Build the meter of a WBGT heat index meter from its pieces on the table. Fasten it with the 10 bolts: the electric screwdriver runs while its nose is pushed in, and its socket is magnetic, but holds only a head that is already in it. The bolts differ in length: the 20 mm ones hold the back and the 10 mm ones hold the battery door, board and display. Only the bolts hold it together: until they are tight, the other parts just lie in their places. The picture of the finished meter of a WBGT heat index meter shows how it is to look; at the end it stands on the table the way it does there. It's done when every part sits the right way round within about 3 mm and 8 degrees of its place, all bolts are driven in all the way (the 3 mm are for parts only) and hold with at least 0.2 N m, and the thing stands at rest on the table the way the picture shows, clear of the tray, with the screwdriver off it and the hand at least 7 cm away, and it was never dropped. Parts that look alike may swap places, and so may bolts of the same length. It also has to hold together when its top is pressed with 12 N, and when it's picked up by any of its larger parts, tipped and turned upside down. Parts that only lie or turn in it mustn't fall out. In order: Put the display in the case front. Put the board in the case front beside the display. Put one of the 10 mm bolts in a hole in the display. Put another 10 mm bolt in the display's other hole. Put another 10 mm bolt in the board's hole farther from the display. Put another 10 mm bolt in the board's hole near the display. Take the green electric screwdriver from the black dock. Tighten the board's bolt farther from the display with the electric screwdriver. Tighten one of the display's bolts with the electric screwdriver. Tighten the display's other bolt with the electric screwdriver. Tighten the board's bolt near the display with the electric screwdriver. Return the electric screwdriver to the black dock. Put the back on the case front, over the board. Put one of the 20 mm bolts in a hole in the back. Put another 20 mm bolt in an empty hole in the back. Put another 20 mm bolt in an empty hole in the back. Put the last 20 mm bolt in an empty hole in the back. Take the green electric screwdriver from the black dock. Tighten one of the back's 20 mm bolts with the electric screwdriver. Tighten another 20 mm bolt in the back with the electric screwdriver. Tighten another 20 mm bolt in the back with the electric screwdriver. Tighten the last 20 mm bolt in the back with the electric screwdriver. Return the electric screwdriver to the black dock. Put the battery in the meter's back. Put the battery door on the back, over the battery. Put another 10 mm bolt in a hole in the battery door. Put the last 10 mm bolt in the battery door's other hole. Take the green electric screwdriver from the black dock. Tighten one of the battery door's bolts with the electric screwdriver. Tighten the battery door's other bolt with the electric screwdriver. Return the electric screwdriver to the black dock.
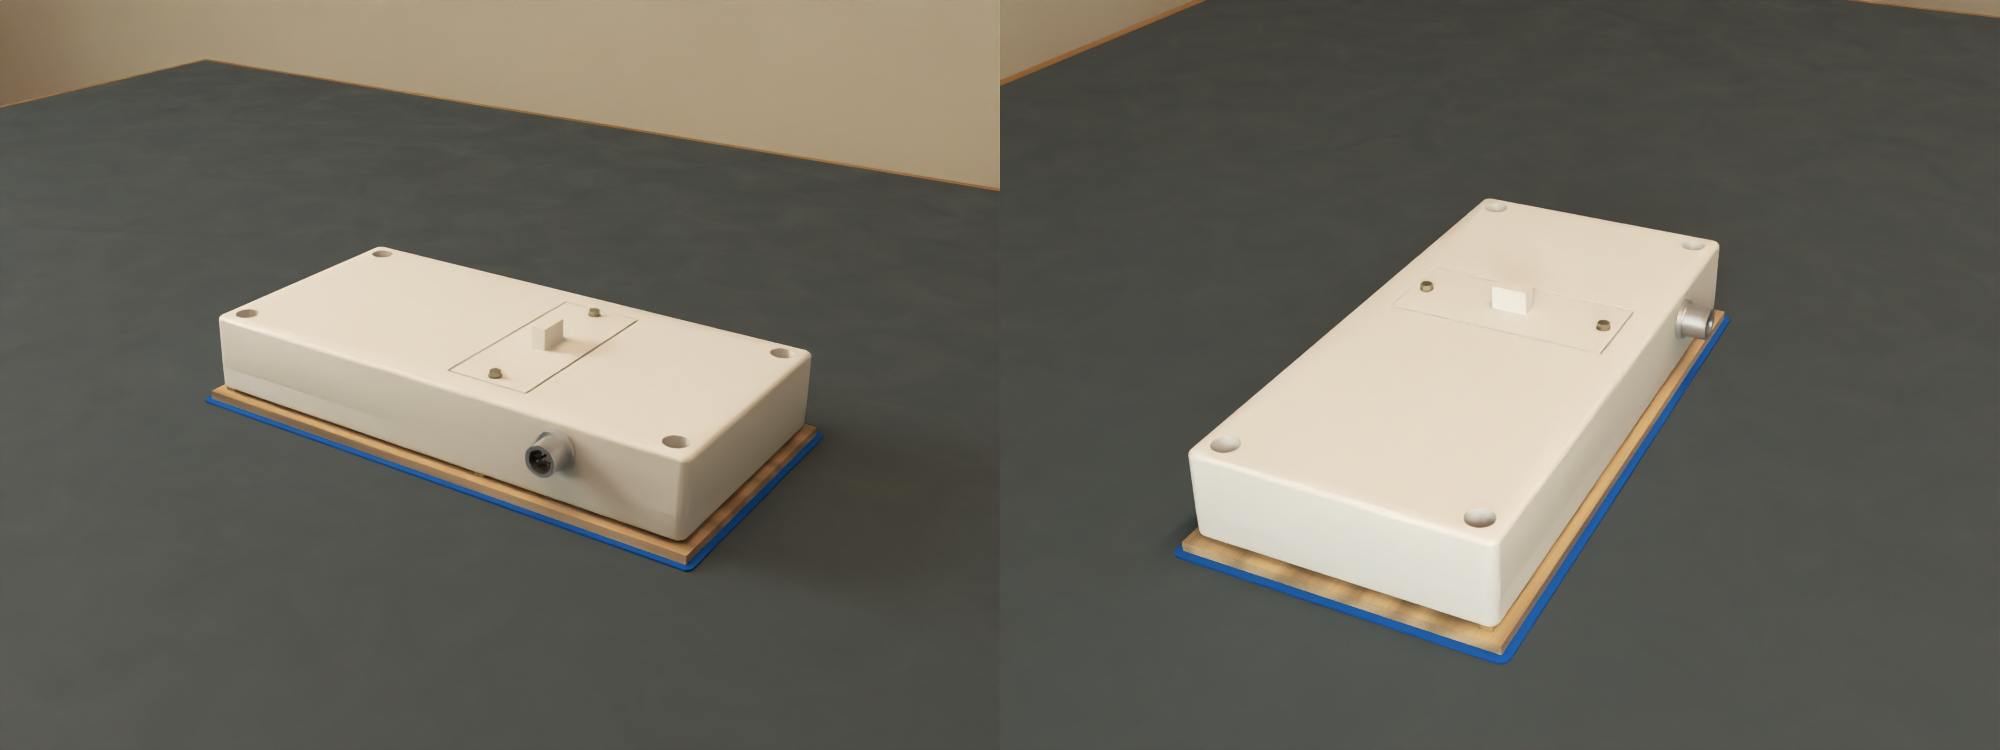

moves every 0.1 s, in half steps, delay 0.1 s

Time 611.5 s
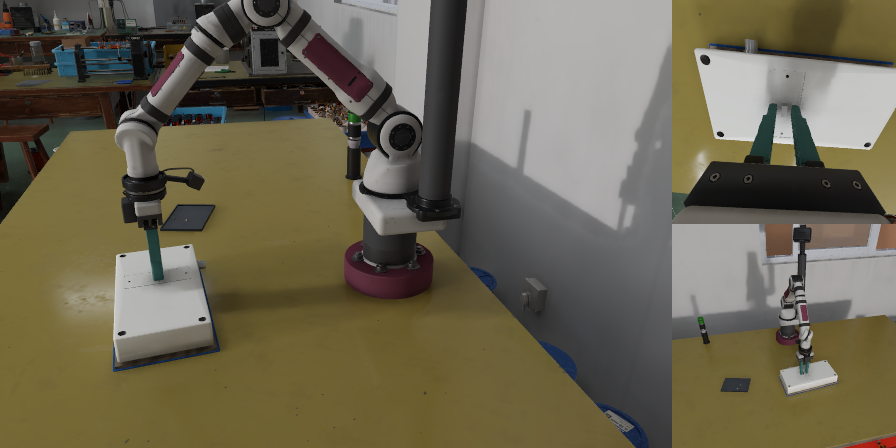C524 R421626469498600498534499406021

R500454500
R500468500
R499484499
R500494500
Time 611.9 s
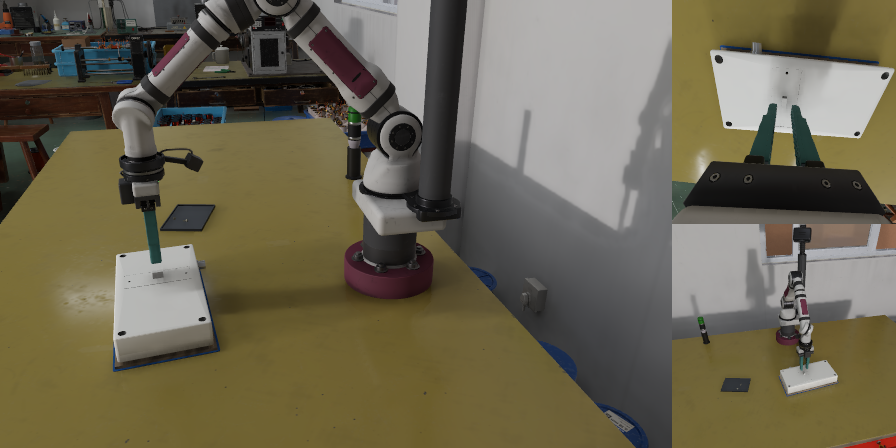C524 R421619469497600498534499406021

hold
hold
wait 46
R499500501500500500503
R499500507
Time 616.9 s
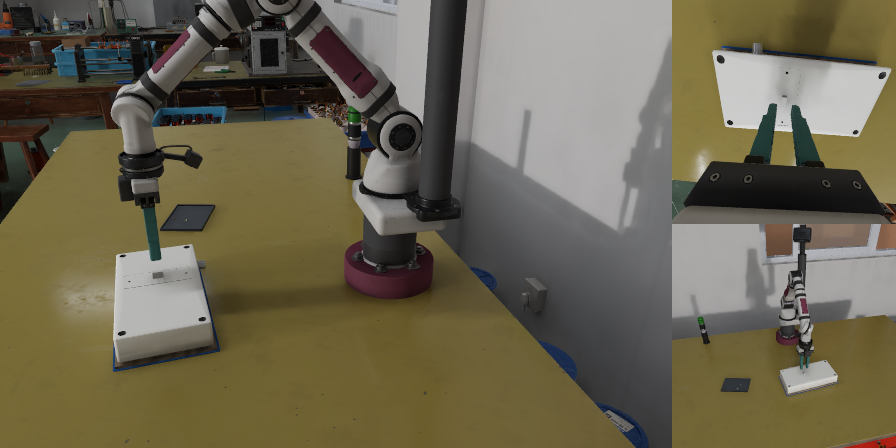C524 R421617469498600498534499406021

R498500517500504500497
R495500544500510503500
R492500571500516503491
R490500591500522503500
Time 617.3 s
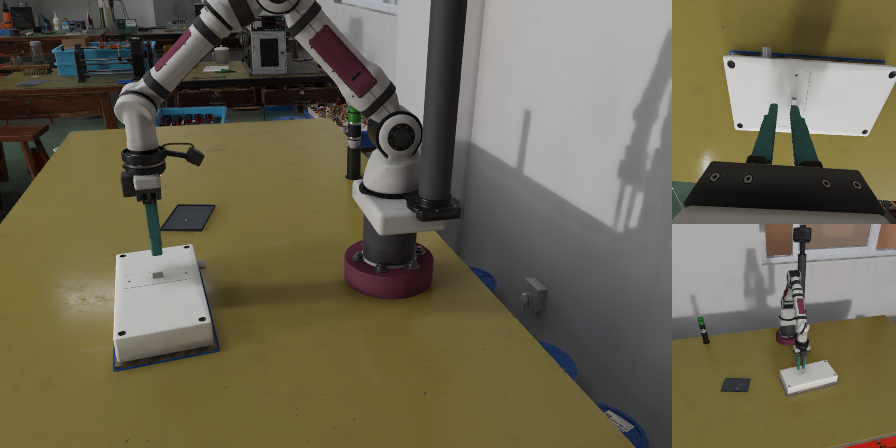C524 R420617475497600498530499405015

R489502601502526504500
R488504605502526504500
R489506607502526504497
R488512608502526504500
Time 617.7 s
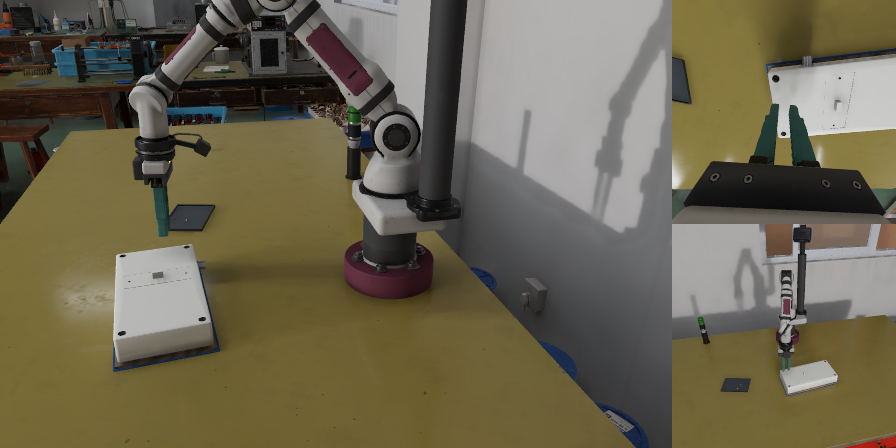C524 R418618496494600498513499401012

R488518611503526506500
R488522611504526504500
R490526610504526504500
R489530607503526506500
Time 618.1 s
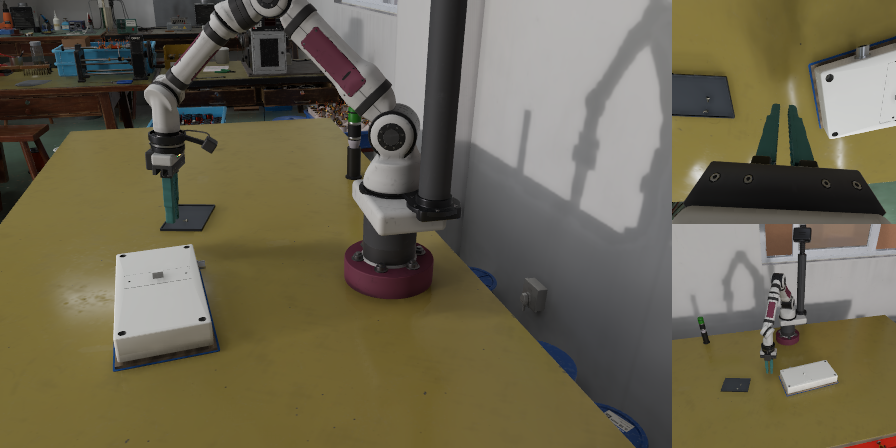C524 R416622518491600500494499400012

R489536607502524504500
R491538605502524504500
R492538604503524506500
R492536595504524504500
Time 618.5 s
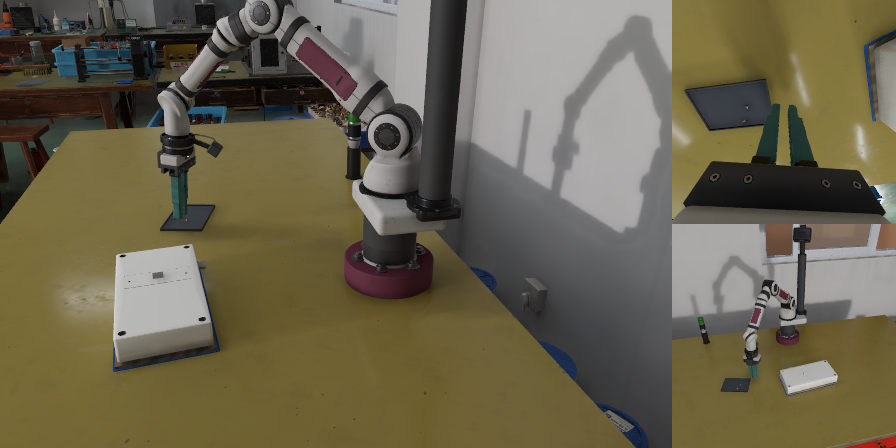C524 R414629540489599501477499403012

R493534582503520503500
R494524557503514503500
R496514531503508503500
R498506514
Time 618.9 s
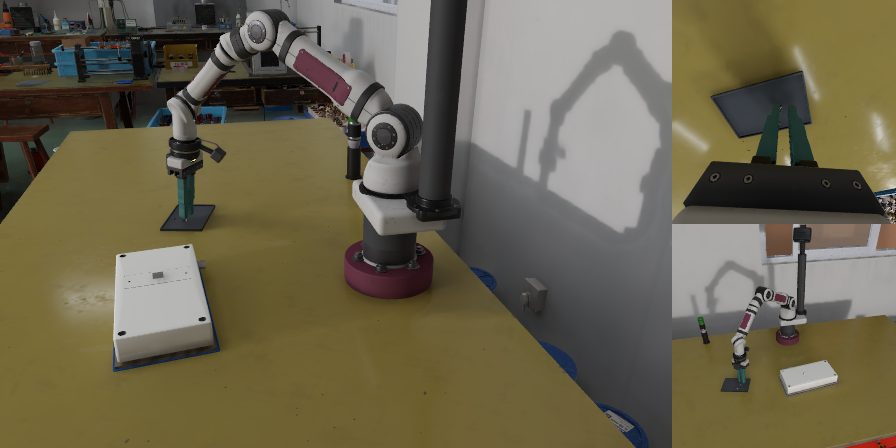C524 R413635554488599504465499406012

hold
hold
hold
hold
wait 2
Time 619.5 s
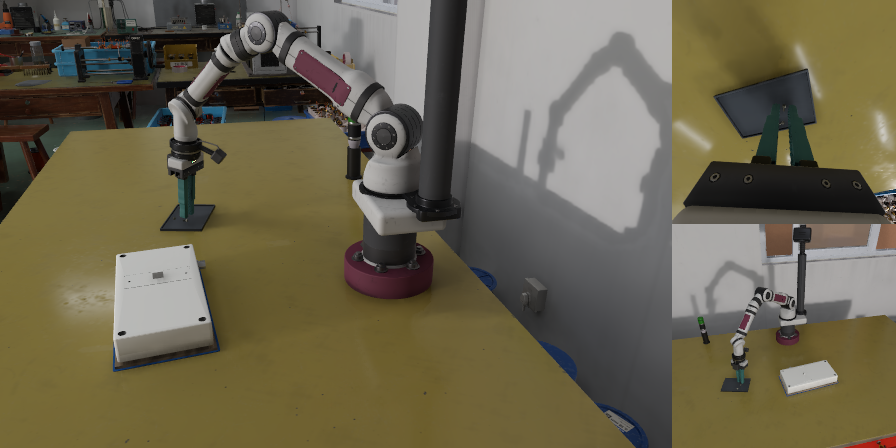C524 R413635555487599505465500407012

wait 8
R500504500
R500508500
R500514500
R501518499
R501518499
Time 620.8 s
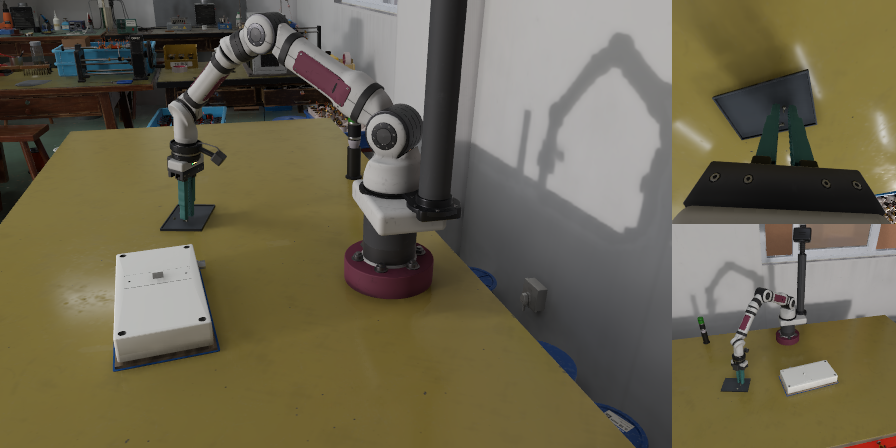C524 R413637555487599505465500406012

R501514499499502501500
hold
R500504500500500500500
hold
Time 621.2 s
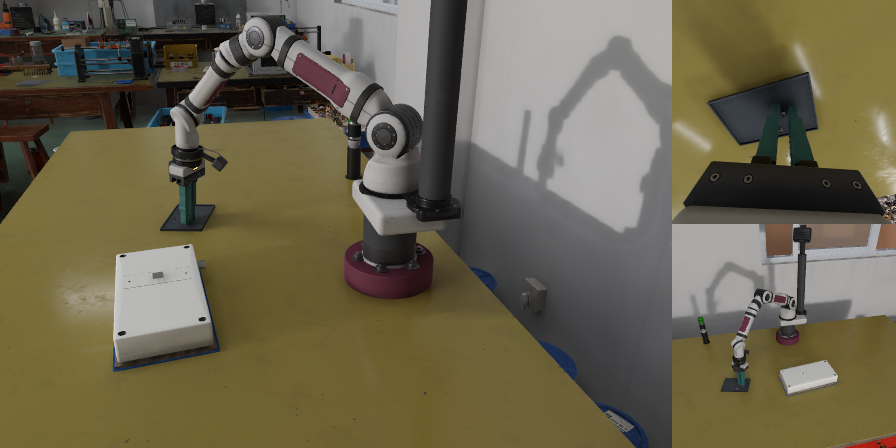C524 R413640555486599504464499407012

R500504500500500500488
hold
hold
hold
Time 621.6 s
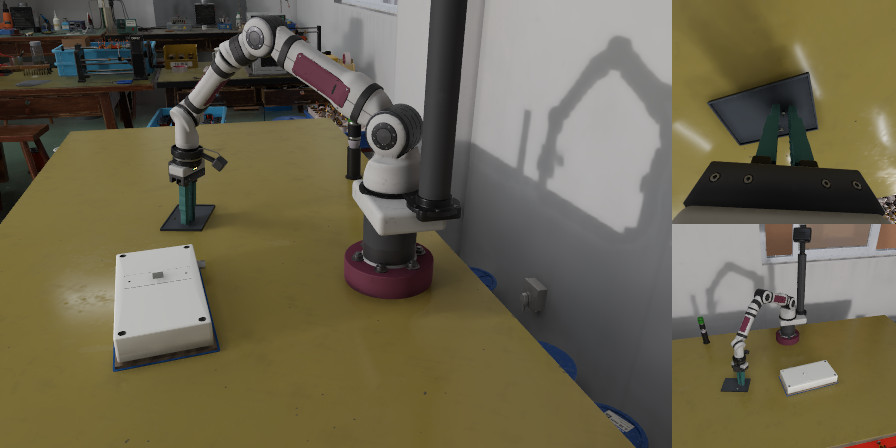C524 R413640555487599504464499407008

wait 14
R500502500
R499496499
R499488499
R503478500501498496500
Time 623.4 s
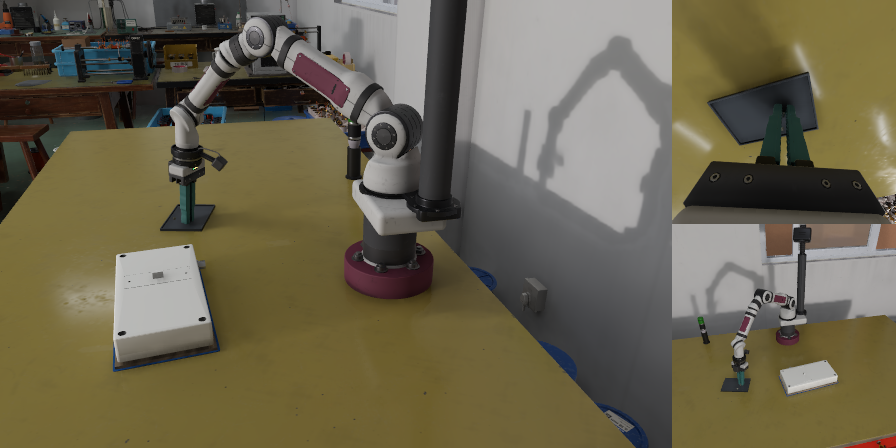C524 R413639555487599504464499407006

R510474501501494490500
R527476500503484476500
R544482499507474460500
R557484497510466444500
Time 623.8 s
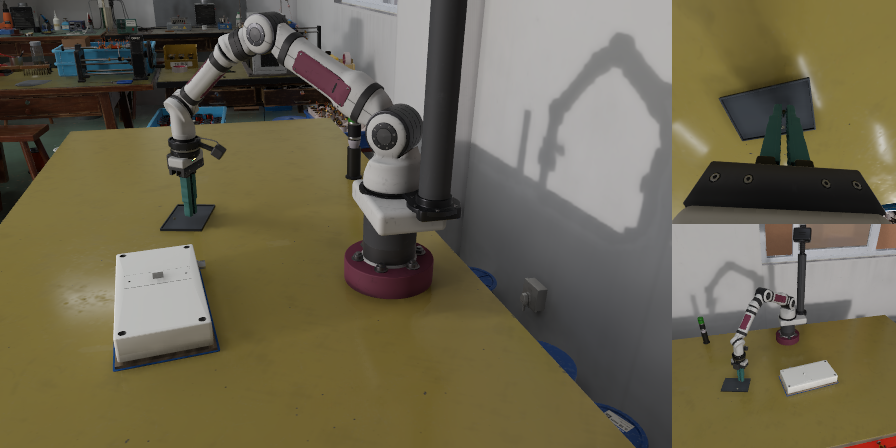C524 R417634555497600506472505404006

R565482497510462436500
R569482498511458432500
R571486502511458432500
R570496504511458432500
